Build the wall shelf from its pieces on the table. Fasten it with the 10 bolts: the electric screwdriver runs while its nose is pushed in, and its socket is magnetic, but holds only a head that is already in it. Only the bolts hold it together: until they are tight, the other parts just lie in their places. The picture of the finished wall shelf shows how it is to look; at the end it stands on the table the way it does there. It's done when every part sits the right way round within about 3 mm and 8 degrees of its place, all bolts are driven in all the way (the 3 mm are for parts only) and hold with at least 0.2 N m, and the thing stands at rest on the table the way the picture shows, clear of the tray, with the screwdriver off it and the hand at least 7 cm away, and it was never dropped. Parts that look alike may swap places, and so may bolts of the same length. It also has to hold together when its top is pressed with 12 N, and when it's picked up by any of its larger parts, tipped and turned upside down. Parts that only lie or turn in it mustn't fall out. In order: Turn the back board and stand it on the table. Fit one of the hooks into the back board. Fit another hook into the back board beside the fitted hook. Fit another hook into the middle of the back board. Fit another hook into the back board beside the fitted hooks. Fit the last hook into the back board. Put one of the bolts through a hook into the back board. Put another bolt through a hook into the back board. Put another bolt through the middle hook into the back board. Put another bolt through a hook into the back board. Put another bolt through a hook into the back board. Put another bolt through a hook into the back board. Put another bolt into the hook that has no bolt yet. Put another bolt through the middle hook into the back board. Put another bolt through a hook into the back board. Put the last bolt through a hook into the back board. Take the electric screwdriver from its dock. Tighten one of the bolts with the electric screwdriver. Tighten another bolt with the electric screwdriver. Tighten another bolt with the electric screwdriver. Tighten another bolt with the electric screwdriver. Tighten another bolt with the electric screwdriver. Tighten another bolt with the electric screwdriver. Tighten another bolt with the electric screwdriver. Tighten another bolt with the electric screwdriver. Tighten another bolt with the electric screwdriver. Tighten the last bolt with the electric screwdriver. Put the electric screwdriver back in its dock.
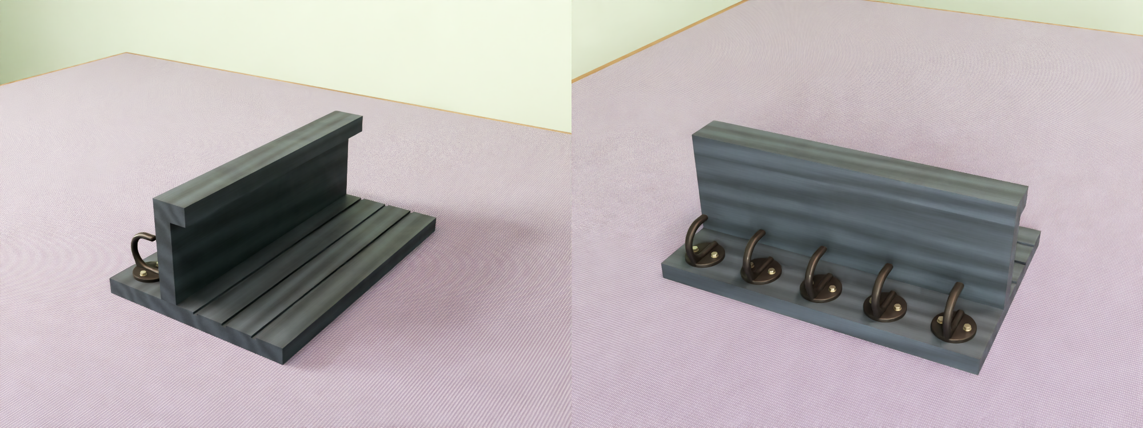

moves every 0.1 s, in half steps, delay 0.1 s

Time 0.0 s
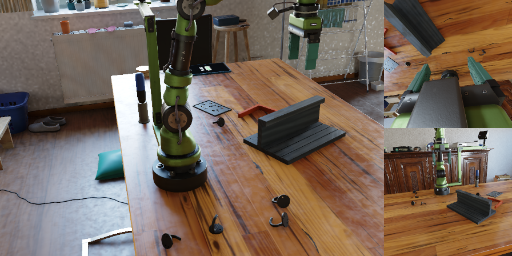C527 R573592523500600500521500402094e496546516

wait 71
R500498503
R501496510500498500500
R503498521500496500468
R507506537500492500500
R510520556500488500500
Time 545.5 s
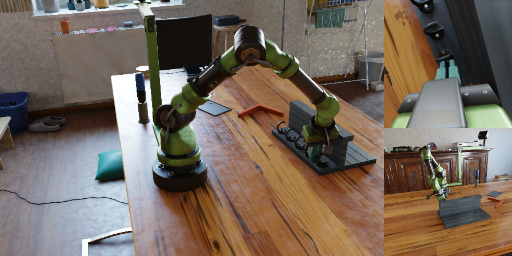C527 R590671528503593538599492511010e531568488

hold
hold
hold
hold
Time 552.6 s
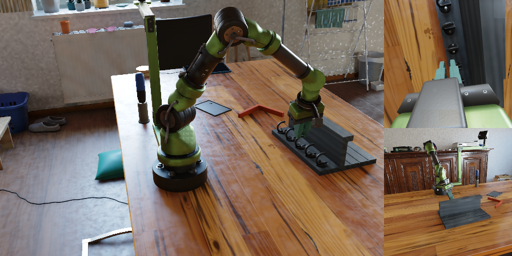C527 R579656540500595533595490529013e520557496

R445498594494472497500
R448500594493474498500
R448502594493474498500
R449502593496472498500
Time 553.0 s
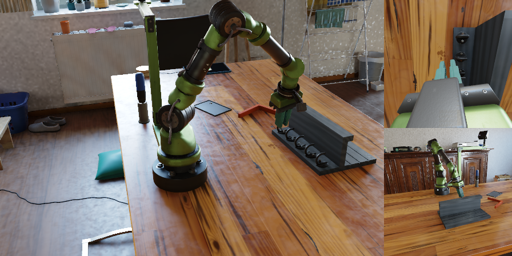C527 R568655560496596527587490548013e520555506

R448502591496472498500
R446504590496472498500
R446506590496472498500
R449506590496472498500
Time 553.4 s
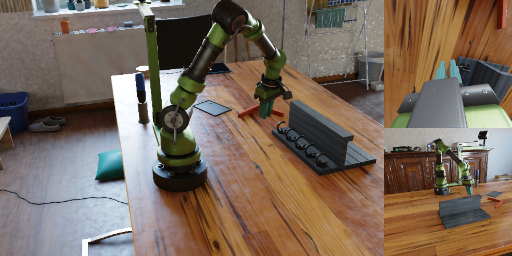C527 R557656579492597522575491566013e522556515

R449506593496472501500
R445508594496472501500
R445510594497472500500
R448510591497472500500
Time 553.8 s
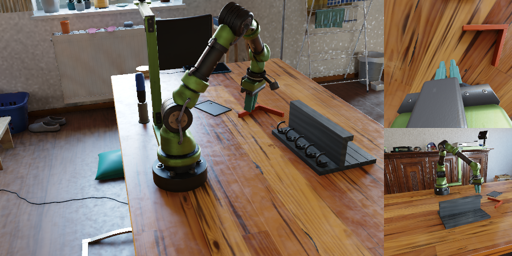C527 R545658599488598516560494580013e527560528

R451508591497472503500
R449506593497472503500
R448508591499472501500
R448510591500472503500
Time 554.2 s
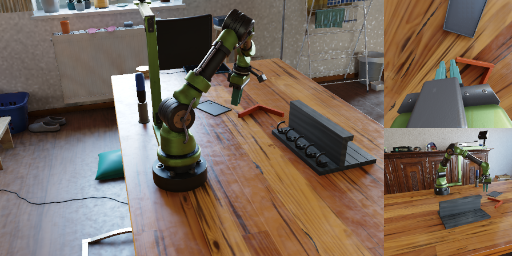C527 R534659619484598510542497591013e530568544

R448512591500472503500
R448514594500472503500
R449518595500472503500
R450520594498474504500
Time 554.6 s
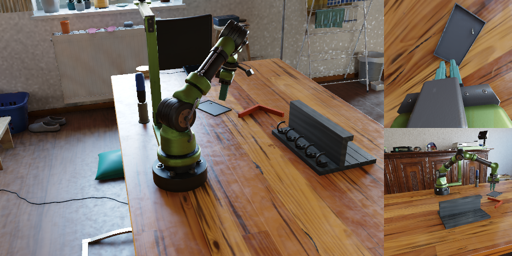C527 R523662638481598505522499598013e528580562

R457528583500476506500
R464534571501478504500
R477536549501484501500
R483532529501490501500
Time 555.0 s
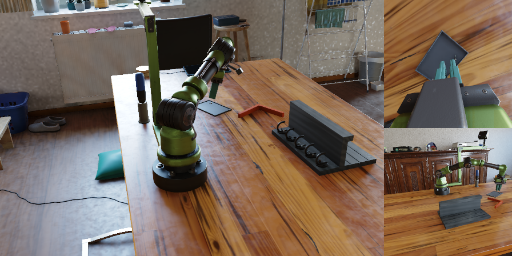C527 R514668656476597500503501600013e518598580

R494518514
hold
hold
hold
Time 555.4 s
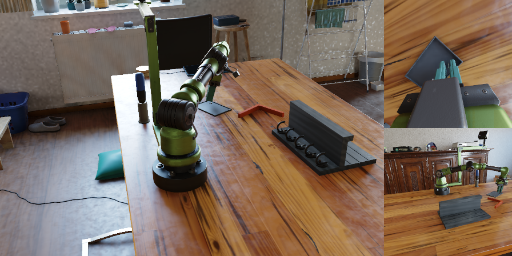C527 R511672660476597499499500600013e514605584

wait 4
R500502500
hold
hold
hold
R500502500
R500506500
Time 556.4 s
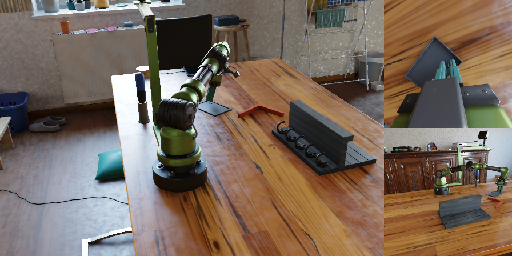C527 R512672660476597500499500600013e515605584

R499510499
R499510499
R500510497
R501510499
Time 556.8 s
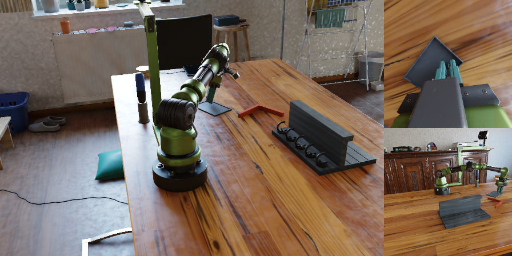C527 R511674660476597500499500600013e515605584

R501508499
R500504500
hold
R500500500500498500487
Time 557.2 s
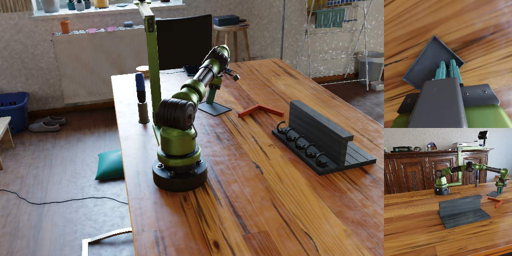C527 R512675659476597500499500600013e516606583

R500500500
hold
hold
hold
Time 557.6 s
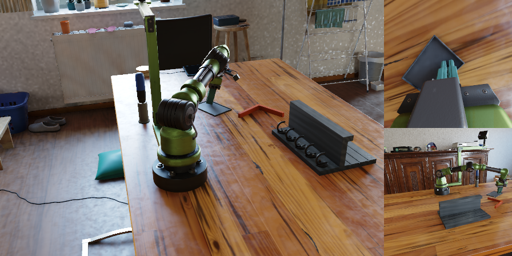C527 R512675659476597499498500600006e515606584

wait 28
R500498500
R501492499
R504482496500502500500
R513470485499508499500
R524460473499514499500
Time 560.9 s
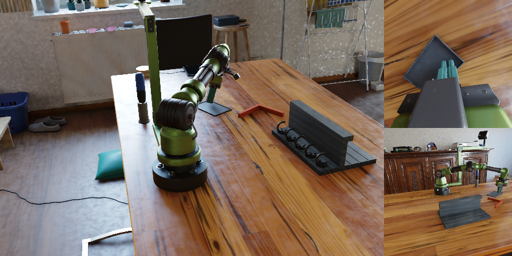C527 R512673659476597500499500600006e516605583

R539454454500520497500
R548456437497524497500e551426434
R556460427497526497500
R561464425497528497500
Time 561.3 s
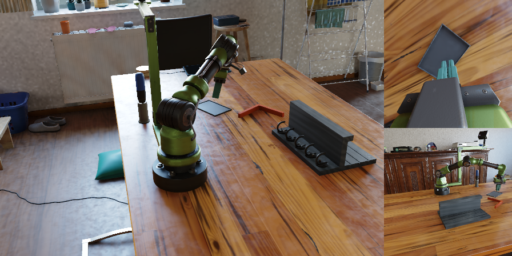C527 R520664650478598502513500599006e524591573

R564468422497530497500
R563470421499528499500
R563472418499528499500
R565472417499528499500
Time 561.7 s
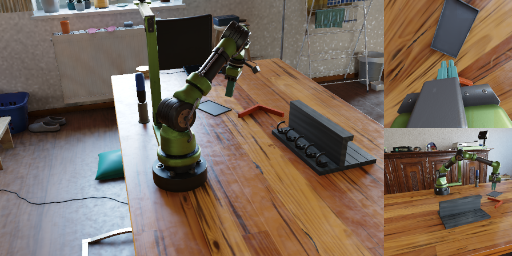C527 R533657633481598506533501594006e530578557

R567474417499530499500
R567478417499530499500
R567480419499528499500
R567480419499528499500
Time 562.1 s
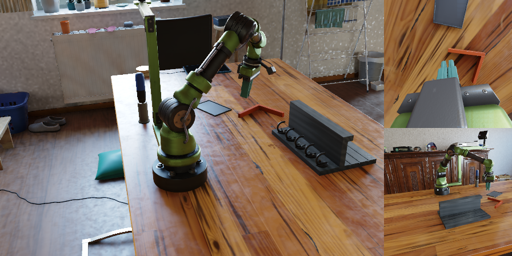C527 R547652616484598510553500585006e532568541

R567480419500528500500
R567480417500530500500
R567480417500530500500
R566482415500528500500
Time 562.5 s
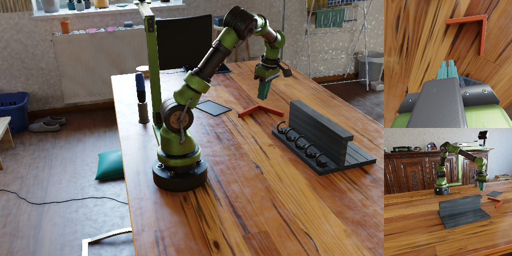C527 R561648598487598513570500571006e530563529

R566484415501528501500
R566484415501530501500
R566482415501530501500
R566480418503528500500
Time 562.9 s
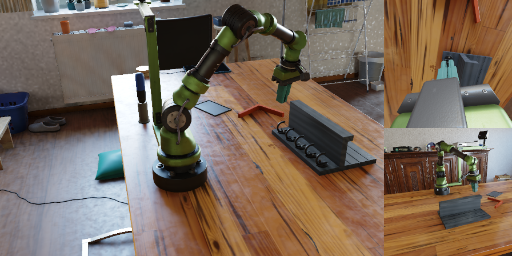C527 R575644580489598517584500555006e529560520

R564484419503528500500
R566492421501530501500
R564502422501528501500
R559508425501526501500
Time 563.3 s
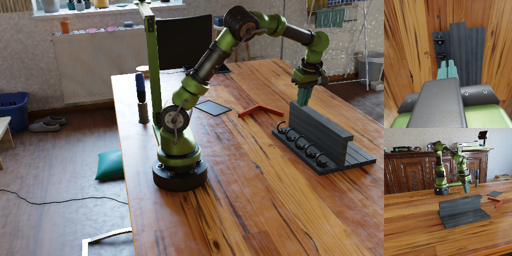C527 R589641563493598521594500535006e529561513

R545518440501520501500
R530524459503514500500
R515524478501508501500
R505518490500504500500
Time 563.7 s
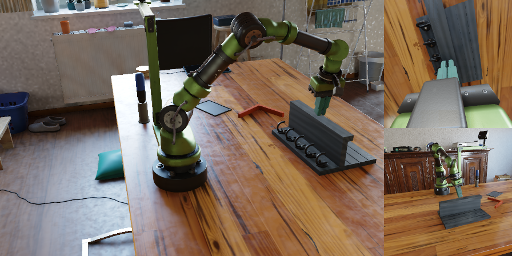C527 R599644550495597523598500521006e533564508

hold
hold
hold
hold
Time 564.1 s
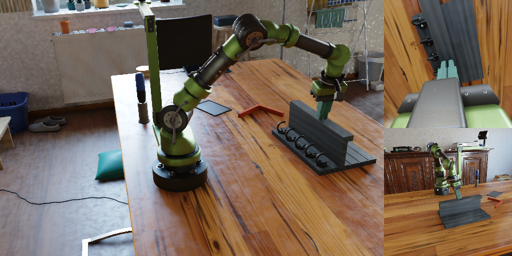C527 R600646549495597523598500519006e534565508

hold
hold
hold
hold
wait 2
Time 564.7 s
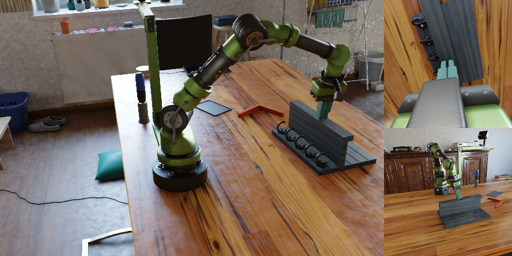C527 R600646549495597523598500519006e534565508

hold
hold
hold
hold
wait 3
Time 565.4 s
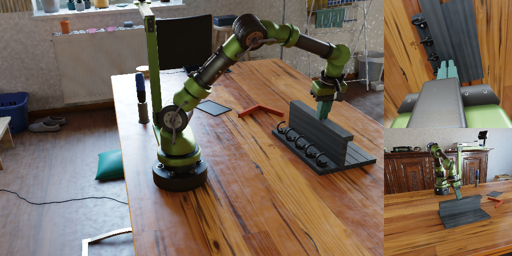C527 R600646549495597523598500519006e534565508

R500502500500500500515
R500502500500500500507
hold
hold
hold
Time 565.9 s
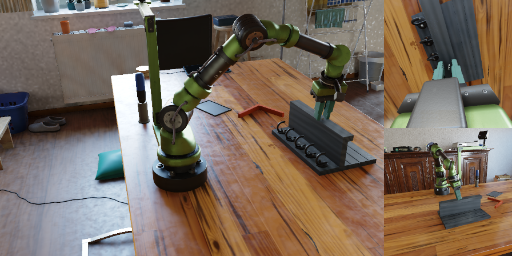C527 R600646548495597523598500519020e534565507

hold
hold
R501496501500504500500
R501492501500510500500
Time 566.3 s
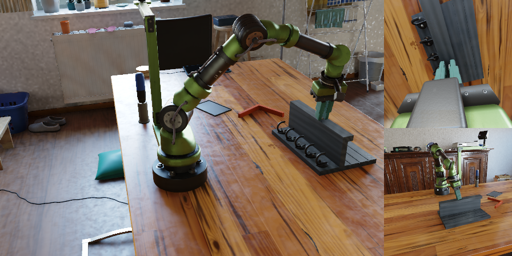C527 R600646549495597523598500519013e534565508

R503484503500516500500
R503480503500522500500
R501480504500526500500
R498486504500524500500
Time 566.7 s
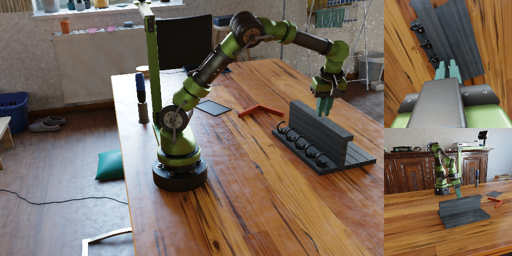C527 R600643549499597524600500505013e532563508

R500492503500516500500
hold
hold
hold
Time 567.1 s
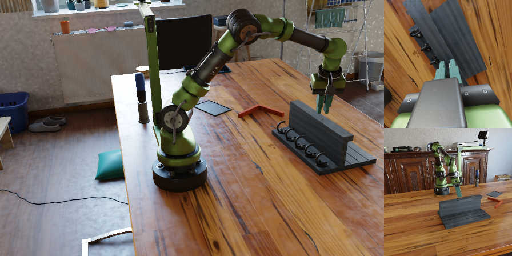C527 R600641550501597524600500496013e530561509

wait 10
R500498500503500500500
R500498500511500501500
R501498499523502498500
R500498497538502497500e494506440
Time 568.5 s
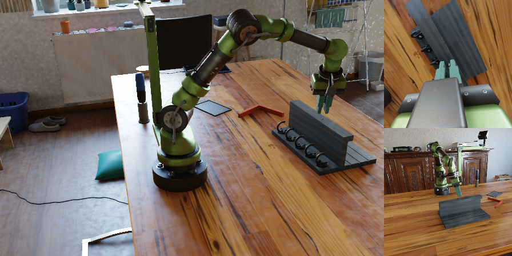C527 R600641550501596529600500496013e530561508

R502498496554502497500
R502498493562502497500
R502498496561504496500
R502500496551504497500
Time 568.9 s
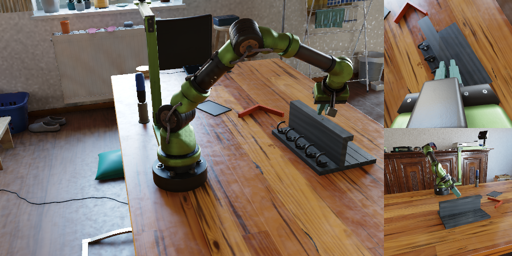C527 R600641549504577564600500494013e530565493

R502504496538502497500
R500512497523500498500
R499516499510500499500
R499514499
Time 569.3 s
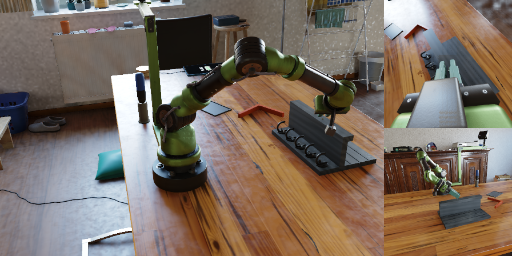C527 R600642548506559580600500493013e531573479

R499512499
hold
R500502500500500500487
hold
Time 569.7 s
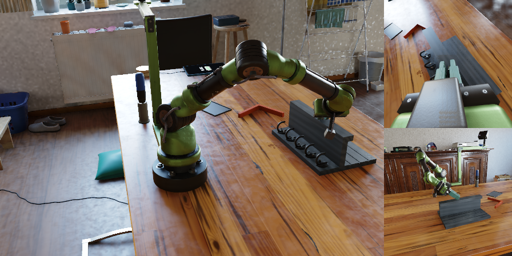C527 R600644548506559581600500493013e532574478

hold
hold
hold
hold
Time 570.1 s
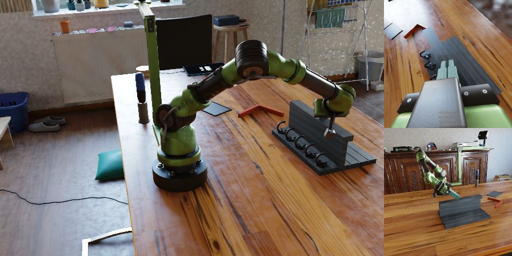C527 R600644548506559581600500493006e532574478

hold
hold
hold
hold
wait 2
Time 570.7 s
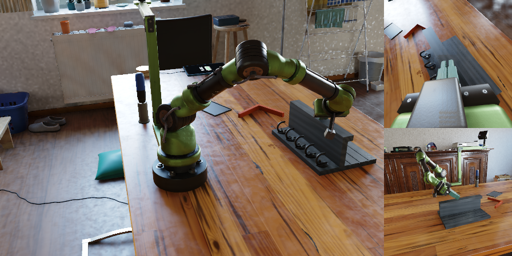C527 R600644548506559581600500493006e532574478

hold
hold
hold
hold
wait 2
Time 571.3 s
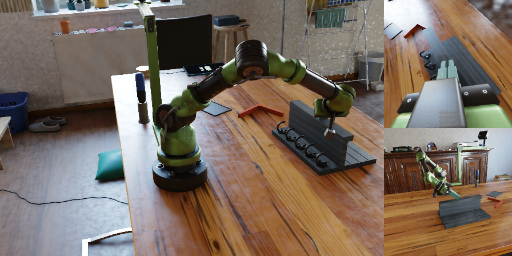C527 R600644548506559581600500493006e532574478

hold
hold
hold
hold
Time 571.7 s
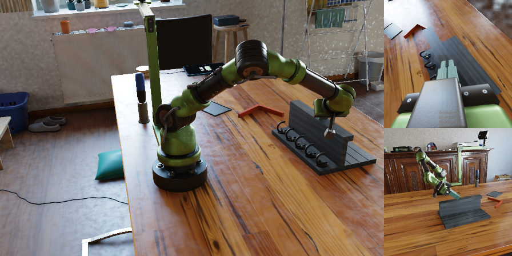C527 R600644548506559581600500493006e532574478

hold
hold
hold
hold
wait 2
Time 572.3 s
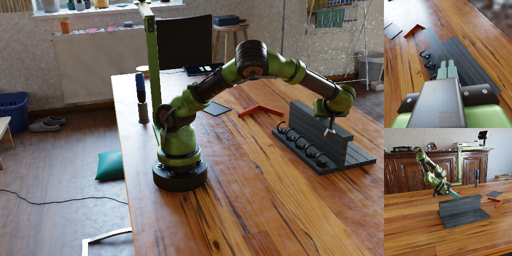C527 R600644548506559581600500493006e532574478

hold
hold
hold
R500498500
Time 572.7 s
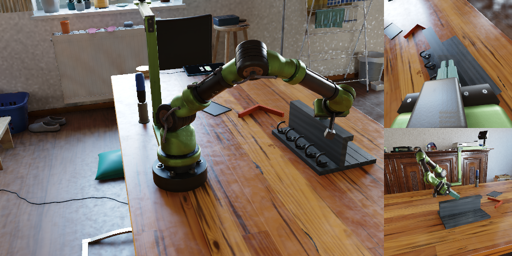C527 R600644548506559581600500493006e532574478

R500492500
R499486499500502503500
R495478494499508511500
R491472490498514521500
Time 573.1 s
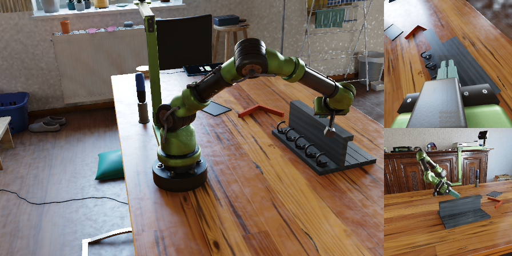C527 R600642548506559580600501491006e531574479

R487474485494524535500
R484484479492534545500
R481494471491542552500
R482502465490548555500
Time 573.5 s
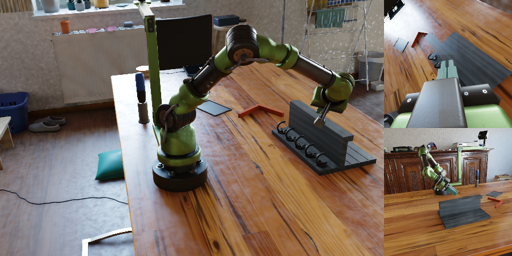C527 R597638544506564576592527471006e527567483

R485508463490550555500
R488512463490550555500
R488516460491552552500
R489518458491554552500
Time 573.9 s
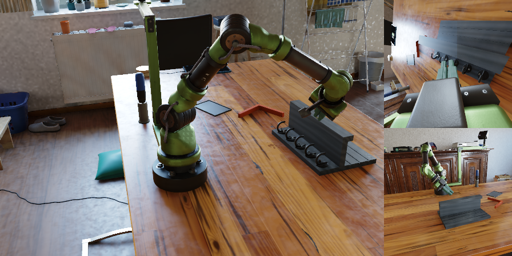C527 R594639536505572569557555439006e523561490

R489520458489556550500
R492522459489556548500
R492522459491558546500
R492522459491560546500
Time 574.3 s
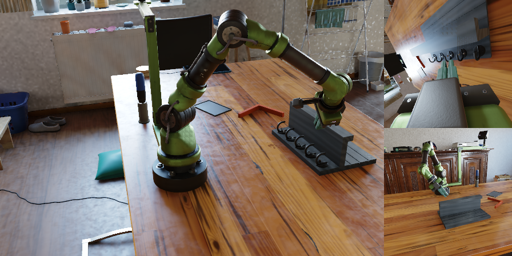C527 R592644527505579561506561421006e522559494

R495522459489560545500
R497524462488560543500
R499526463488562541500
R500528465488564538500
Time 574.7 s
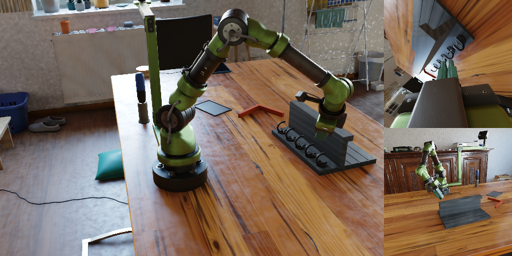C527 R591649519504585553452548426006e523559497

R503530468489566535500
R507530472489566535500
R511534479490564534500
R515536487490560528500
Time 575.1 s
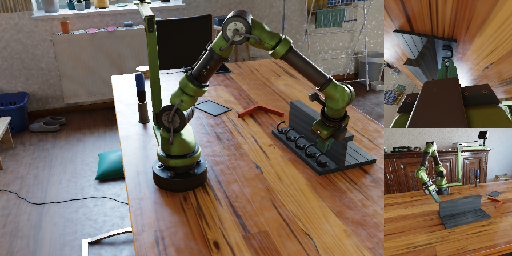C527 R592655512504590543413524456006e526560501

R514538498491550522500
R513540505494538517500
R509542510497522508500
R505538512499510501500
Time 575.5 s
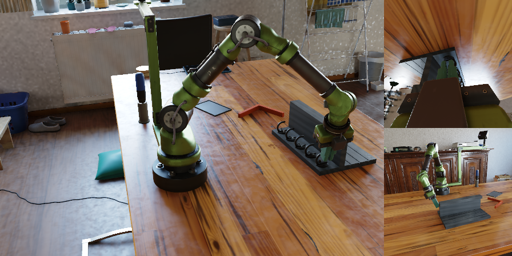C527 R594663512503593537401508487006e531563504

R502532511
R501522510500500500500
R500512506
hold
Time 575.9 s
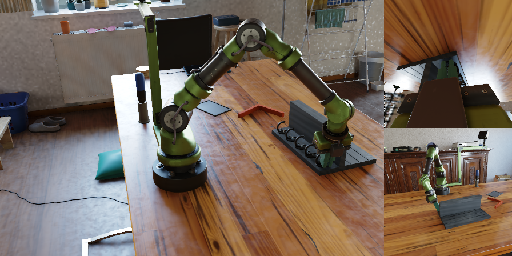C527 R595669514504593536401508489006e535566505

hold
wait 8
R499502499
R499506499
hold
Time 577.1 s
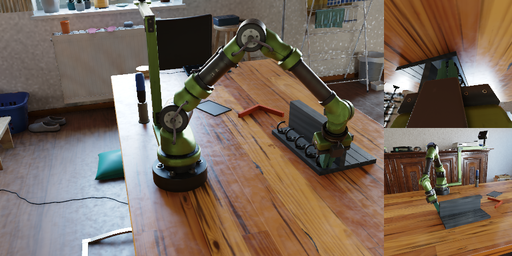C527 R595670514504593536401508489006e535566505

R500504500
hold
R500502500
R501502499
hold
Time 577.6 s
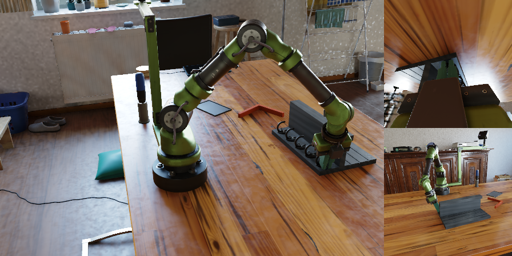C527 R595671514504593536401508489006e535566505

R500502500
hold
hold
hold
